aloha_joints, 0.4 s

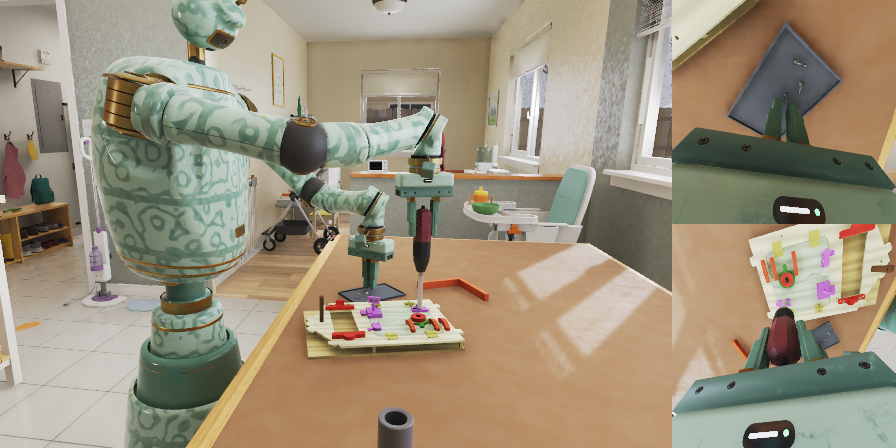R joints 82 8 -70 61 109 -121 -16, 581 -67 210, 1 -1 -100, -96 -27 -1, 34. L joints 47 17 -58 85 81 -117 155, 462 89 29, 0 0 -100, -89 45 0, 8. Torso joints 338. Base. Camera 536 -992 410, -15 97 -20, 99 15 0
[0.816, 0.288, -1.016, 1.487, 1.410, -2.039, 2.706, 0.07, 1.433, 0.147, -1.217, 1.062, 1.906, -2.120, -0.271, 0.31, 0.338, 0.000, 0.000, 0.000]

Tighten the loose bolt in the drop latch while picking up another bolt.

[0.817, 0.288, -1.016, 1.486, 1.410, -2.040, 2.706, 0.08, 1.426, 0.141, -1.216, 1.047, 1.894, -2.110, -0.286, 0.22, 0.338, 0.000, 0.000, 0.000]
